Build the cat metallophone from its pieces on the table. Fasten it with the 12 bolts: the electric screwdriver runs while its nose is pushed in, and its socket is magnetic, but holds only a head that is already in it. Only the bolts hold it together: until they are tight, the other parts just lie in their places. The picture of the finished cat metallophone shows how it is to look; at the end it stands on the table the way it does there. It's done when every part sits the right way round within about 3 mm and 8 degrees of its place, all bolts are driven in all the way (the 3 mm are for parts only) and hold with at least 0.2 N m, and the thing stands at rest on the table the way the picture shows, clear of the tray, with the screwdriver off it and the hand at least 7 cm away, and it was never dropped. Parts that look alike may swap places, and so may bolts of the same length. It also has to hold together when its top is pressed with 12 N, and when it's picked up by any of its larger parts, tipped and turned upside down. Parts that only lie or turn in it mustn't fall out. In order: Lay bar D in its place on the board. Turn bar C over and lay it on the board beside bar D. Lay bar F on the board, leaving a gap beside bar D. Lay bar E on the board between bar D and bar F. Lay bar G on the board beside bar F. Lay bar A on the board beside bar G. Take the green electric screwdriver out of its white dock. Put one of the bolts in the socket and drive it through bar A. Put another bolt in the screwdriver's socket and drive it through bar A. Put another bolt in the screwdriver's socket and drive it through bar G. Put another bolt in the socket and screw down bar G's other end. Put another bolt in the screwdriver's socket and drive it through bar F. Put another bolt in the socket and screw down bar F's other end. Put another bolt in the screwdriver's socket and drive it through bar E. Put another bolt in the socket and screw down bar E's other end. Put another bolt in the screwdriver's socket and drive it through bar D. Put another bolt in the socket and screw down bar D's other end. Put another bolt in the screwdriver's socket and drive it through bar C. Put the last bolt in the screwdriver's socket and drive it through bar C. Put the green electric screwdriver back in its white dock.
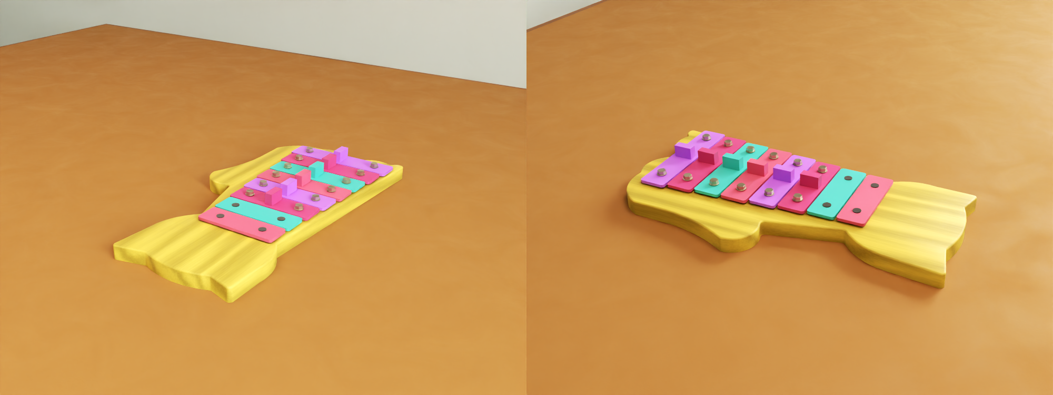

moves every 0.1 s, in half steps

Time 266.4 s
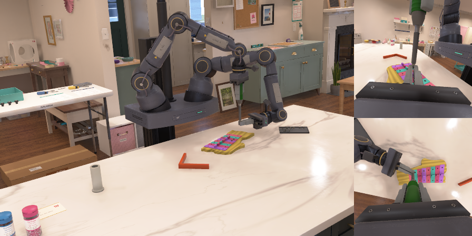C516 R567614707498600500442499418029e499519715 L566645706408500462462500592002e611573758

R502502502 L496496500504500492500
L498498500508500480500
R498502502 L498496502509502476500
R498504502 L498496502509502476500
R498506502 L498496500506500484500
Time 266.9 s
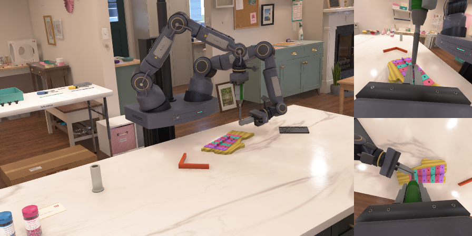C516 R568614707499600500442499418029e499519715 L567645706409518463462499592002e608563758

R498508500
R498510500 L496496500
R498510502
R498506502
hold
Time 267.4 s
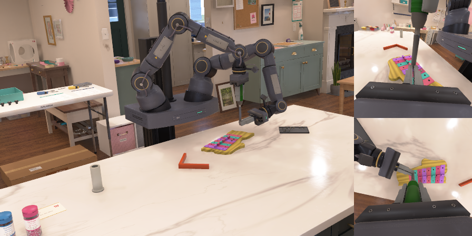C516 R568615707499600500442499418029e499519715 L567645706410521463462499592003e608561757

R498500500
R498496500
R498496500
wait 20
L498498500500500500514
L498498500500500500509
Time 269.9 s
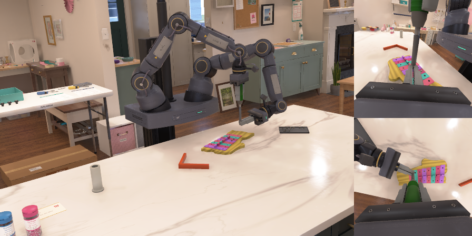C516 R568615706499600500442500418029e499519715 L567645706410521463462499592002e608561757

hold
hold
hold
hold
R496496500 L498498502
